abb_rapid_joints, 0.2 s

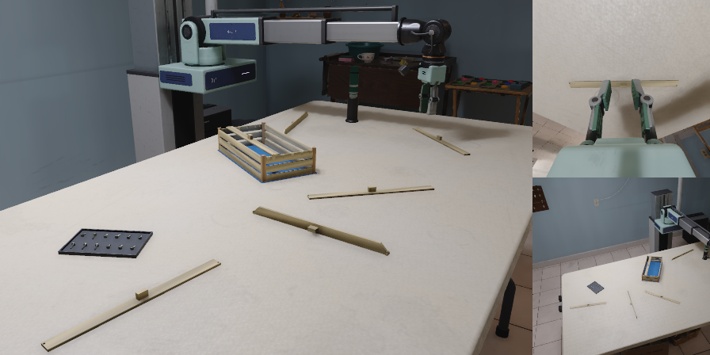R joints 1 92 225 225 0 -92 -49, 958 -15 109, -1 -1 -100, -74 67 0, 34. Torso joints 580. Base. Camera 1399 -1550 449, -53 78 -35, 83 56 -1
MoveAbsJ [0.9,91.7,224.6,224.6,-0.4,-92.1,-49.1], vmax, fine, tool0;
g_MoveTo 33.6;
Set_torso [580.0];
Set_base [0.0,0.0,0.0];

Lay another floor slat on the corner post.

MoveAbsJ [-0.9,91.0,235.8,235.8,-0.1,-91.1,-46.2], vmax, fine, tool0;
